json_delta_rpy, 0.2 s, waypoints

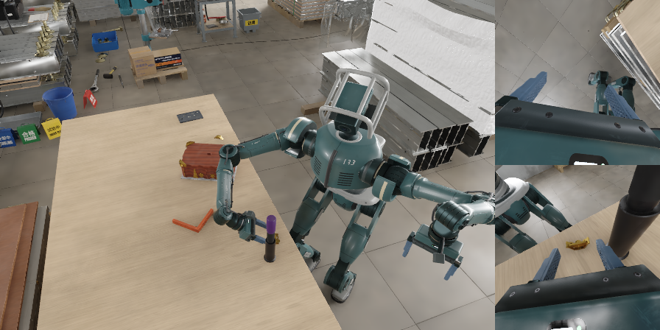R 425 -92 47, -53 65 -55, 77 64 0, 68. L 365 448 292, 0 0 -100, 0 -100 0, 110. Base. Camera 1149 453 1185, -57 -51 -65, -65 76 -2

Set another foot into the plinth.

{"right": {"position": {"x": 0.1, "y": 0.0, "z": -9.1}, "rotation": {"roll": 0.2, "pitch": 0.6, "yaw": 0.0}}, "left": {"position": {"x": -0.2, "y": -0.3, "z": 0.0}, "rotation": {"roll": -0.1, "pitch": 0.1, "yaw": 0.0}}, "base": {"forward": -0.2, "left": 0.1, "turn_left": 0.0}}
